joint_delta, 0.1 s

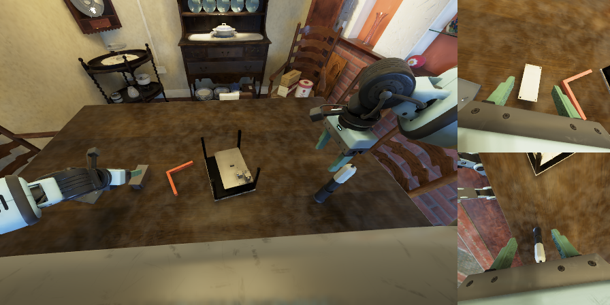R joints 103 64 -77 121 -87 99 -33, 396 -302 293, 0 0 -100, 100 -1 0, 71. L joints 81 74 -94 113 29 -38 -115, 503 378 113, 67 -7 -74, -10 -99 0, 76. Torso joints 477. Base. Camera 142 -5 633, 64 -4 -77, -6 -100 0

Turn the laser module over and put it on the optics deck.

L490496499489488510508500 B500500500
